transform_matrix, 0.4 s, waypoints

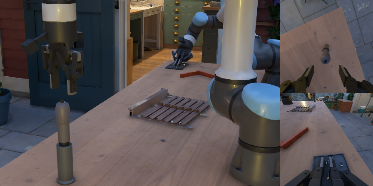R 595 -657 32, 11 81 -57, 99 -13 1, 11. L 511 643 256, 0 0 -100, 92 -39 0, 63. Camera 13 1418 513, 35 -89 -29, -93 -37 1
right matrix: 0.070 0.991 0.110 0.595 0.567 -0.130 0.813 -0.657 0.821 0.005 -0.571 0.032; gripper: 0.011
left matrix: 0.392 0.920 -0.004 0.511 0.920 -0.392 0.002 0.643 0.000 -0.005 -1.000 0.256; gripper: 0.063

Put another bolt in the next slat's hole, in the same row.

right matrix: 0.071 0.991 0.110 0.596 0.567 -0.131 0.813 -0.655 0.821 0.005 -0.571 0.025
left matrix: 0.392 0.920 -0.005 0.511 0.920 -0.392 0.002 0.643 0.000 -0.005 -1.000 0.256
